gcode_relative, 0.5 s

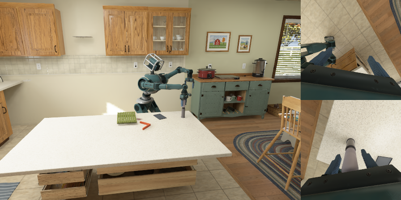R 596 -201 914, 0 0 -100, -8 -100 0, 62. L 427 310 1007, -1 0 -100, 99 -14 0, 110. Base. Camera 1452 -2061 1568, -55 78 -29, 82 58 0

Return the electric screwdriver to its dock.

T1 G91 G1 X-1.7 Y0.7 Z63.2
